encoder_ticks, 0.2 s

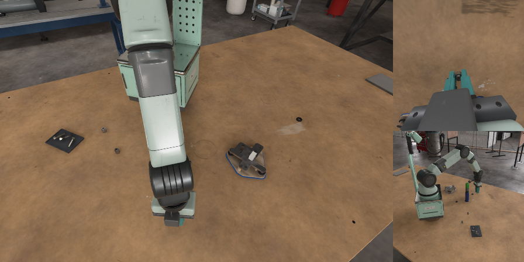R joints -27 62 2 84 -4 33 19, 491 231 48, 2 0 -100, 21 -98 0, 15. Camera 656 318 605, -65 -16 -75, -27 96 3
1741,2754,2069,3002,2008,2427,2263,15

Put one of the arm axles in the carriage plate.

1693,2710,2074,3061,2006,2420,2283,0
